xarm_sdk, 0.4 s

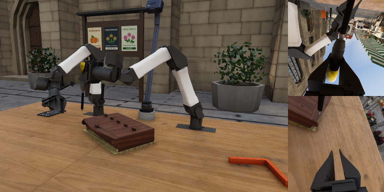R 350 -318 98, 54 48 -69, 82 -11 56, 20. L 329 -196 258, -21 -97 9, 98 -21 5, 29. Camera 1119 433 368, -91 -37 -19, -38 93 1
right.set_servo_cartesian([350.3, -318.4, 98.1, 141.1, -27.0, 102.4])
right.set_gripper_position(225)
left.set_servo_cartesian([328.6, -195.7, 257.7, 29.6, 84.2, -72.5])
left.set_gripper_position(331)

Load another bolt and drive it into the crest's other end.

right.set_servo_cartesian([318.8, -381.9, 74.8, 143.2, -5.4, 110.7])
right.set_gripper_position(268)
left.set_servo_cartesian([319.9, -196.1, 239.7, 46.6, 87.2, -57.1])
left.set_gripper_position(276)
